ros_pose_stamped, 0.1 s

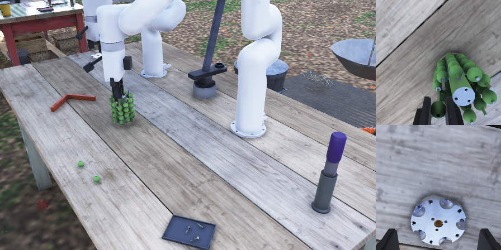R 189 -718 58, 0 0 -100, 20 -98 0, 85. L 417 39 145, 0 0 -100, -64 -77 0, 16. Camera 860 1068 644, -50 -70 -51, -81 59 0
right_pose: {position: {x: 0.1892, y: -0.7185, z: 0.0581}, orientation: {x: -0.995, y: -0.099, z: 0.000, w: 0.002}}
right_gripper: {position: 0.0851}
left_pose: {position: {x: 0.4175, y: 0.0388, z: 0.1452}, orientation: {x: -0.939, y: 0.343, z: 0.002, w: 0.001}}
left_gripper: {position: 0.0165}

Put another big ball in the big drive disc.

left_pose: {position: {x: 0.4174, y: 0.0388, z: 0.1441}, orientation: {x: -0.939, y: 0.343, z: 0.001, w: 0.000}}
left_gripper: {position: 0.0086}
